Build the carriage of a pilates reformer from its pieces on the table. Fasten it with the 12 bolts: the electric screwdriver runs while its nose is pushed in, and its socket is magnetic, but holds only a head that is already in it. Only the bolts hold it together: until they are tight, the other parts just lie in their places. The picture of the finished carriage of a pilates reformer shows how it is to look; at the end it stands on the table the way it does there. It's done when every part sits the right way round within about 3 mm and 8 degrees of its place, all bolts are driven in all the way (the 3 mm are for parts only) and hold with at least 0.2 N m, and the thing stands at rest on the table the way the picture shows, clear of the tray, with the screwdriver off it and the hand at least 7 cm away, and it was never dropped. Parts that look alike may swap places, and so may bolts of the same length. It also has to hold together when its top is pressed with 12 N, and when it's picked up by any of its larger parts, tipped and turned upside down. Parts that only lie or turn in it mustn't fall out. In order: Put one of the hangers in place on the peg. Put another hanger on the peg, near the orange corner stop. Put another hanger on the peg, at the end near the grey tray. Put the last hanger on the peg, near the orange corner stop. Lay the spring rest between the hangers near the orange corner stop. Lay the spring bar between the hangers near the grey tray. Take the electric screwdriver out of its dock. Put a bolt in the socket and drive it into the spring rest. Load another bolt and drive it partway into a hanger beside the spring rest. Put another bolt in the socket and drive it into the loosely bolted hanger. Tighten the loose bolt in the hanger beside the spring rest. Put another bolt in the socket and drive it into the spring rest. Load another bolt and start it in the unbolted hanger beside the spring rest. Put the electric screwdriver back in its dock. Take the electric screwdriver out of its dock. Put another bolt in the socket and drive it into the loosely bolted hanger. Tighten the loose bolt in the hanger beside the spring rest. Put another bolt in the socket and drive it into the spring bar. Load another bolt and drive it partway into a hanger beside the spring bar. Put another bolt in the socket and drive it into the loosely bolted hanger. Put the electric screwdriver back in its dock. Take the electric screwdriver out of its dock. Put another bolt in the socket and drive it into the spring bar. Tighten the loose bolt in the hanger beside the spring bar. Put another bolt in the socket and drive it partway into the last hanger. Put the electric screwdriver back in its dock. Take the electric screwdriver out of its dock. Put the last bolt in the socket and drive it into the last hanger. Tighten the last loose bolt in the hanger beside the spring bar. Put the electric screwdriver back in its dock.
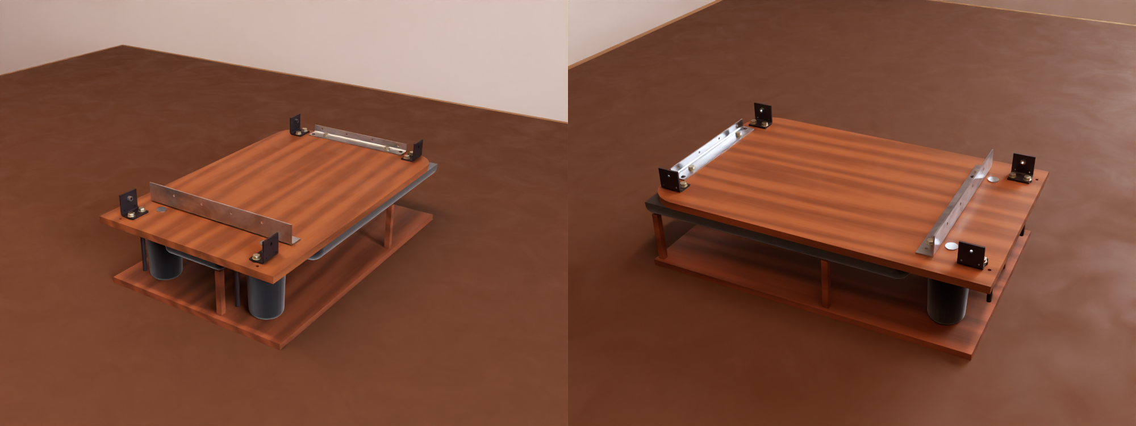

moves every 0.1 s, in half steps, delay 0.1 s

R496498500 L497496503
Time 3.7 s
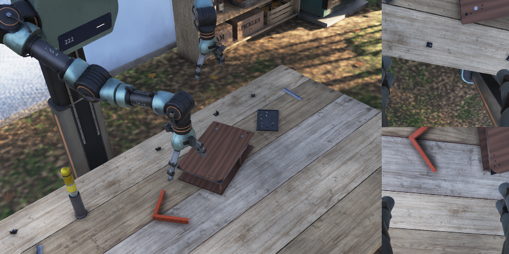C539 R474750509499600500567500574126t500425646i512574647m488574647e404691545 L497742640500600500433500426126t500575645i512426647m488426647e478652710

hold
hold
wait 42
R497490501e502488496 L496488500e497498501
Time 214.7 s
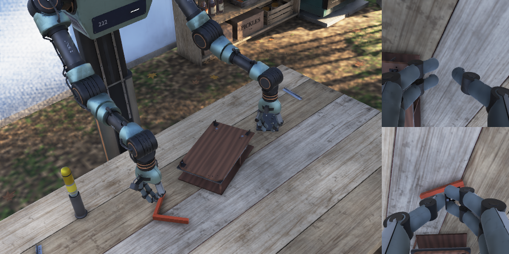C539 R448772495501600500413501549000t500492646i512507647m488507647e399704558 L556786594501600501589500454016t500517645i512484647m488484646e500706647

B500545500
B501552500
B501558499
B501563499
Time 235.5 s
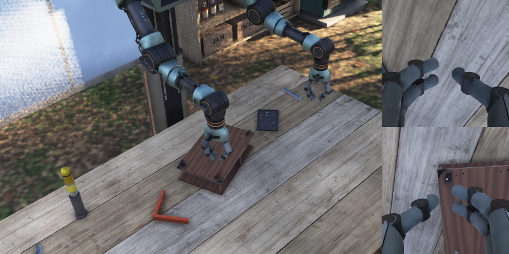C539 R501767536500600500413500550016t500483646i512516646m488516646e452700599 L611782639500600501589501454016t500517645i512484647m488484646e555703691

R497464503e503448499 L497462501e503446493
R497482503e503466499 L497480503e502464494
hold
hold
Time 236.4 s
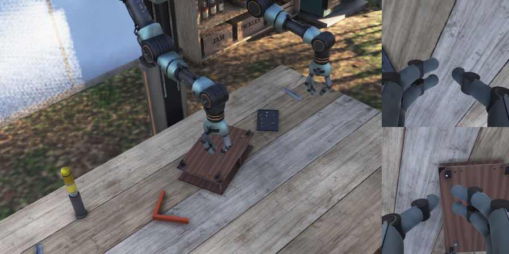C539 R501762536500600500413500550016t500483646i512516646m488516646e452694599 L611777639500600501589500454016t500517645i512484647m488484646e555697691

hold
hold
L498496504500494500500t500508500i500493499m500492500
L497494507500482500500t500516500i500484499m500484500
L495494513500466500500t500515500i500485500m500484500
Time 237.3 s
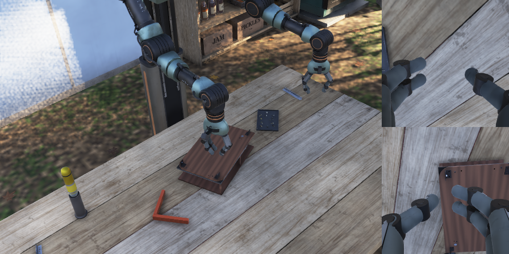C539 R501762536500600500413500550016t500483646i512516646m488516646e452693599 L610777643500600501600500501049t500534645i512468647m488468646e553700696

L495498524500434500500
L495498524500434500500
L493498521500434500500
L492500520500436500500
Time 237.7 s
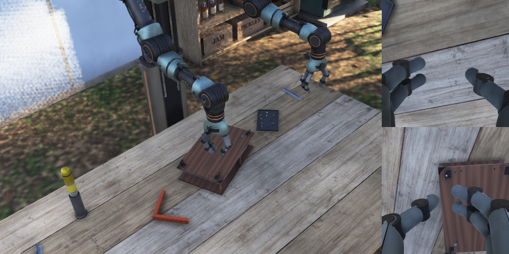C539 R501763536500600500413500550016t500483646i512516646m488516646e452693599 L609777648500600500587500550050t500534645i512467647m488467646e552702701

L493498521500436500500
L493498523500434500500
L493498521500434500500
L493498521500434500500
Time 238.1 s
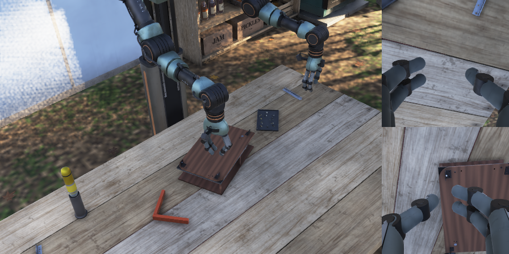C539 R501762536500600500413500550016t500483646i512516646m488516646e452693599 L608777653500600500552500585050t500534645i512467647m488467646e550703706

L493498521500436500500
L493500523500436500500
L493500523500434500500
L493498521500434500500
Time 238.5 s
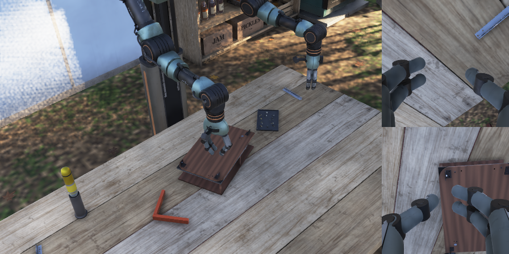C539 R501762536500600500413500550016t500483646i512516646m488516646e452693599 L607778657500600500505500600050t500534645i512467647m488467646e549705711

L493498521500432500500
L493500523500434500500
L495502522500434500500
L493502521500434500500
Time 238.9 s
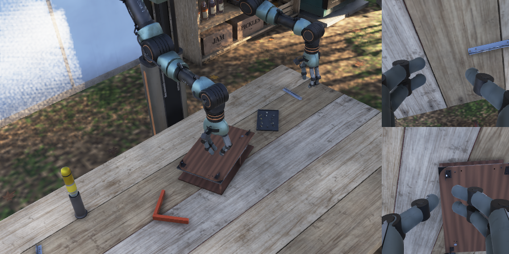C539 R501762536500600500413500550016t500483646i512516646m488516646e452693599 L606778662500600500456500590050t500534645i512467647m488467646e548705716

L493500523500436500500
L492500525500434500500
L493500523500434500500
L493500521500436500500
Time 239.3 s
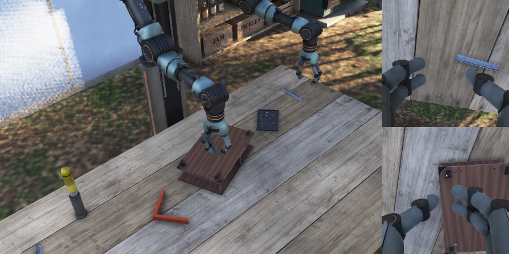C539 R501762536500600500413500550016t500483646i512516646m488516646e452693599 L605778666500600500422500562050t500534645i512467647m488467646e548706720

L493500521500434500500
L493502521500432500500
L493502521500434500500
L493502523500434500500
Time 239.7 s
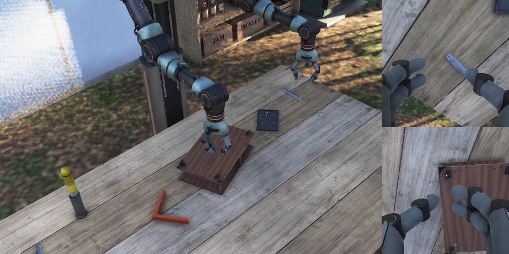C539 R501762536500600500413500550016t500483646i512516646m488516646e452693599 L604779671500600500401500511050t500534645i512467647m488467646e547706725

L493504523500434500500
L495504522500434500500
L495504522500436500500
L494506519500446500500
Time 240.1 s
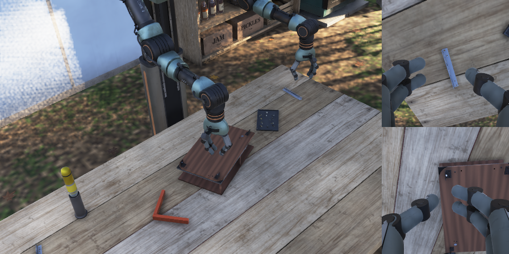C539 R501762536500600500413500550016t500483646i512516646m488516646e452693599 L603781676500600500408500462050t500534645i512467647m488467646e546705730

L495506513500460500500
L496504509500476500500
hold
L497498501
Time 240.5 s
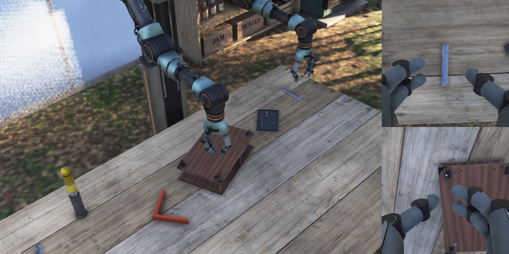C539 R501762536500600500413500550016t500483646i512516646m488516646e452693599 L602782678500600500417500444050t500534645i512467647m488467646e546705731

L498496499500500500500
hold
L497498501
hold
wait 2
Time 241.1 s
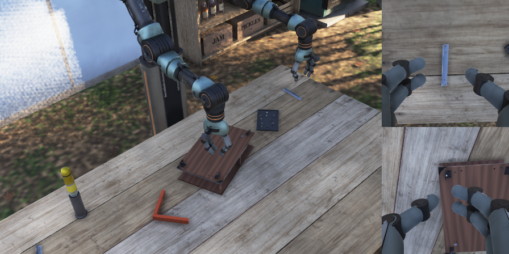C539 R501762536500600500413500550016t500483646i512516646m488516646e452693599 L602782678500600500417500444050t500534645i512467647m488467646e546705731

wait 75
Lt500499500i500501500m500501500
L495506507t500491500i500509500m500509500
L492520514t500488500i500512500m500512500
L487534521499498497500t500488500i500512500m500511500
L484544524t500497499i500503499m500502499
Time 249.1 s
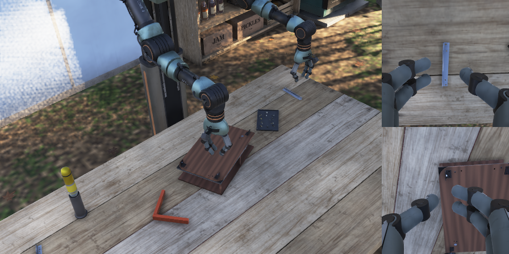C539 R501762536500600500413500550016t500483646i512516646m488516646e452693599 L601786680501600499418500443028t500523645i512478647m488478646e545706732

L482548527t500494499i500505499m500505499
L485548526t500493498i500506499m500506499
L486548524500498500500t500493498i500506499m500506499
L484550524t500495499i500505499m500504499
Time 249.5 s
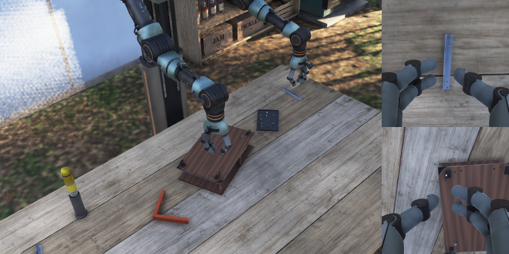C539 R501762536500600500413500550016t500483646i512516646m488516646e452693599 L598798686501600500418500442016t500516644i512484646m488483645e542706733

L487544521t500504502i500497501m500498501
L489540515
L494534508
L497528503
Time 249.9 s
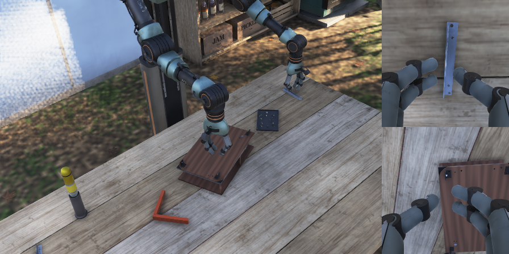C539 R501762536500600500413500550016t500483646i512516646m488516646e452693599 L596807689501600500418500442021t500519645i512481646m488482646e541707730

L497522501
L498514499
L498508499
hold
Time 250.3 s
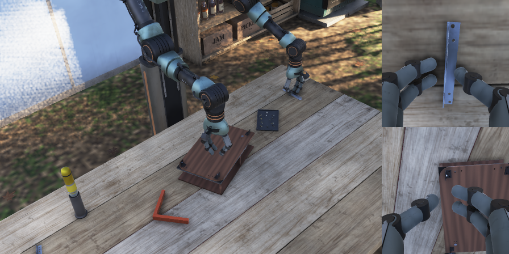C539 R501762536500600500413500550016t500483646i512516646m488516646e452693599 L596811689501600500418500442021t500520645i512481646m488482646e542707727

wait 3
Li500501500
Lt500501501
hold
hold
Lt500502501
hold
Li500500501
hold
hold
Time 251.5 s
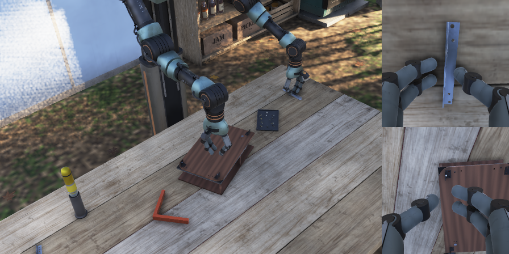C539 R501762536500600500413500550016t500483646i512516646m488516646e453693599 L596811689501600499418500442021t500520645i512481646m488482646e542707727

R499498502 Lt500503501
hold
hold
L497504501
Li500499500
Li500498500
hold
hold
hold
hold
hold
Lt500503501
Li500498501
hold
hold
hold
hold
hold
Lt500504502
hold
hold
hold
Lt500504501
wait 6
Li500497500
hold
hold
hold
Li500500501
hold
hold
hold
Lt500503501i500501500
hold
hold
hold
hold
Lt500502501
Li500501500
hold
Li500502500
hold
hold
hold
hold
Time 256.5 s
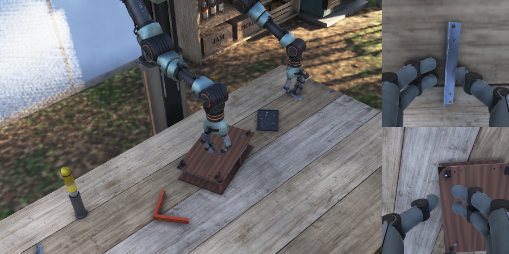C539 R501762536500600500413500550016t500483646i512516646m488516646e453693599 L596811689501600499418500442021t500520646i512482646m488482646e542707727

Lt500502501
hold
hold
hold
Li500502499
hold
Lt500502501
Li500499500
Lt500502501
hold
hold
hold
hold
Lt500503501
hold
hold
hold
hold
hold
Lt500503501
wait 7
Lt500504501
hold
hold
hold
hold
Lm500499501
Lt500503502
hold
hold
hold
Lm500498500
hold
hold
Lm500499500
Lt500504501m500501500
hold
hold
hold
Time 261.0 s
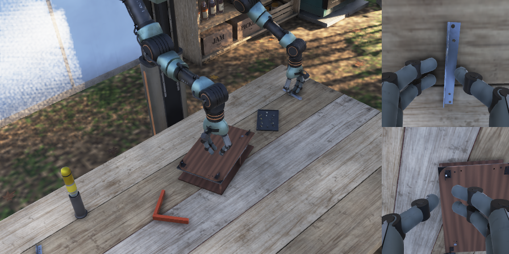C539 R501762536500600500413500550016t500483646i512516646m488516646e453693599 L596811689501600499418500443022t500520645i512481646m488481647e542707727

hold
hold
hold
Lt500503501
hold
hold
hold
hold
hold
Lt500502501
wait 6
L497502501
Lt500498500i500502500m500504500
Lt500495500i500504500m500505500
L497502501501498498500m500505500
L498502504t500495500i500504500m500505500
Lt500495500i500504501m500505500
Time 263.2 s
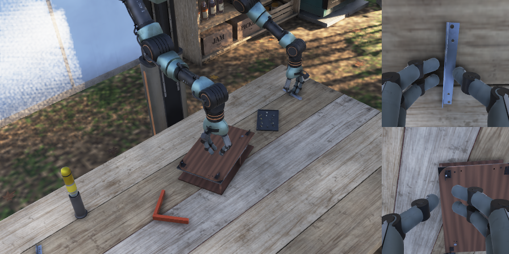C539 R501762536500600500413500550016t500483646i512516646m488516646e452693599 L596811689501600499419501442014t500517646i512485646m488486647e542707727

L500502504500500500500t500494500i500504501m500505500
Lt500494500i500505500m500505500
Lt500494500i500506500m500505500
Lt500494500i500506500m500505500
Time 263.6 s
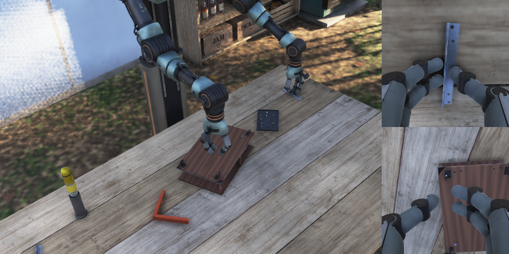C539 R501762536500600500413500550016t500483646i512516646m488516646e452693599 L596810689501600499419500442003t500512646i512491647m488492647e542707727

Lt500498500i500503500m500502500
Lt500495497i500502498m500503498
Lt500492496i500504497m500505497
Lt500491495i500504497
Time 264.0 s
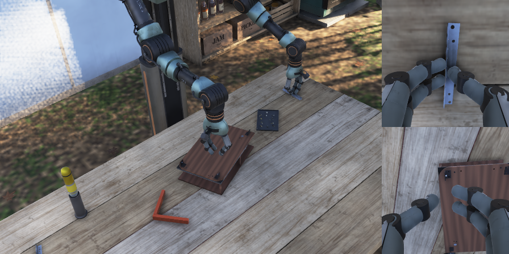C539 R501762536500600500413500550016t500483646i512516646m488516646e452693599 L596810689501600499419500442001t500512646i512494646m488494646e542707727

Lt500491496
Li500503499
hold
hold
hold
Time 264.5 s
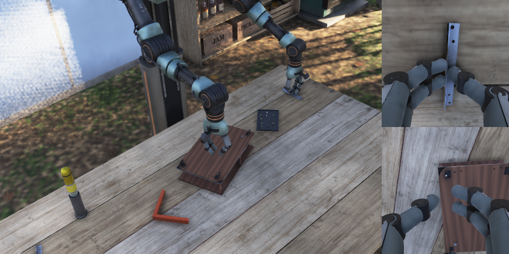C539 R501762536500600500413500550016t500483646i512516646m488516646e452693599 L596811689501600499419500442000t500511646i512494645m488495645e542707727

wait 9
L500496506
L500484506
L499470497500508500500
L502460486499526502500
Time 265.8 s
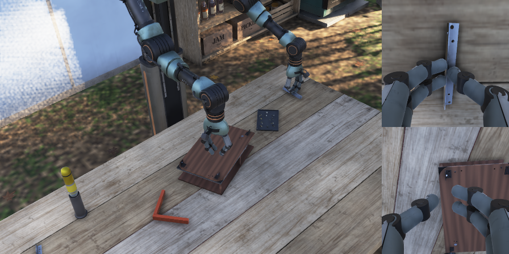C539 R501762536500600500413500550016t500483646i512516646m488516646e452693599 L596808689501600499417500444000t500509645i512494645m488494646e541707730

L501458477498542504500t500494497i500504498m500504498
L500460470498556506500t500494498
L501464466498562506500
L502464464498564506500
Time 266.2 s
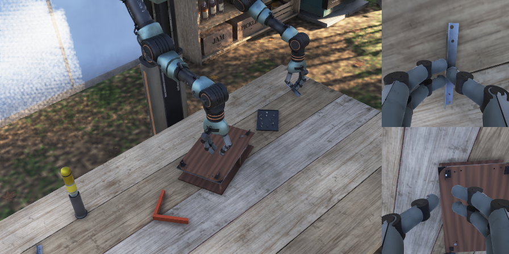C539 R501762536500600500413500550016t500483646i512516646m488516646e452693599 L597799683497600499402497480000t500509645i512494645m488495645e543707729

L502464464500564506500
L501468466501564507500
L503466462501564507500m500505498
L503466462501564507500i500505498
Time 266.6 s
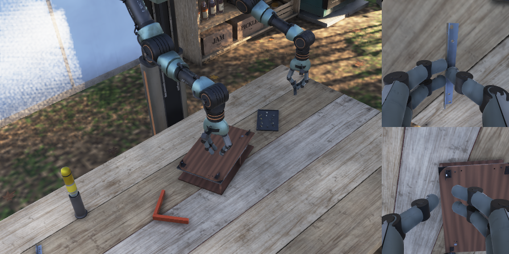C539 R501762536500600500413500550016t500483646i512516646m488516646e452693599 L597792675492600502404492528000t500509645i512494645m488494645e545707722

L503468462502564505500
L502470464502564505500
L500468463504564506500
L501468461505566504500
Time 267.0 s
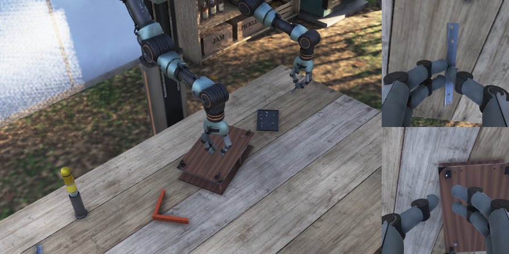C539 R501762536500600500413500550016t500483646i512516646m488516646e452693599 L598786666490599509429487570000t500509645i512494645m488495645e547706713

L501470461505564504500
L500470463506562502500
L500472463506562502500
L501472461506566502500
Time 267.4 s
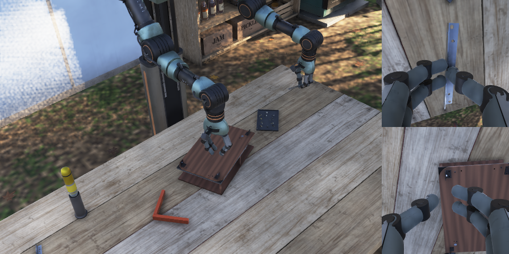C539 R501762536500600500413500550016t500483646i512516646m488516646e452693599 L599780658494598517471482594000t500509645i512494645m488495645e547705703

L502472464506564500500
L499474465507564499500
L499476467507562499500
L499476467505560498500
